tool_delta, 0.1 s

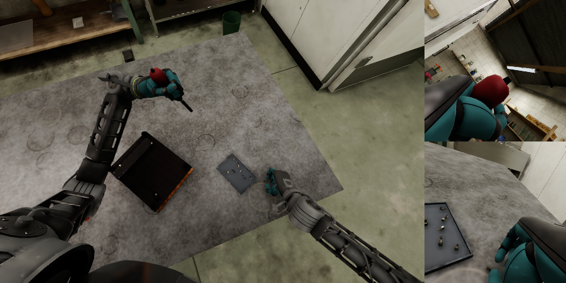R 222 732 108, -24 97 7, 14 -4 99, 5, tips 18 33 106, 18 62 108, 6 43 74, -10 41 66. L -89 372 258, 57 -16 -81, -75 32 -59, 0, tips 35 -62 103, 20 -36 70, 6 -35 70, -9 -31 64. Base. Camera 740, 0 93 36, 100 0 0

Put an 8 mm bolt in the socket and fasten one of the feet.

R503500512500499503499t500501500i500499500m500500500r500500500 L501500500500499500500t499498500i502490485m499491488r499490491 B500500500
